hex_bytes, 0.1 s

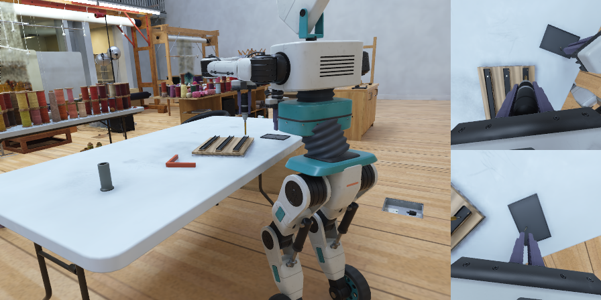R 275 346 1676, 0 100 0, 90 0 43, 9. L 92 238 1615, 0 100 0, 99 0 -12, 37. Base. Camera 409, -1 26 96, 100 5 0

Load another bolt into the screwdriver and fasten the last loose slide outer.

800800800800800800EC78017FF818800800800EB9800800800
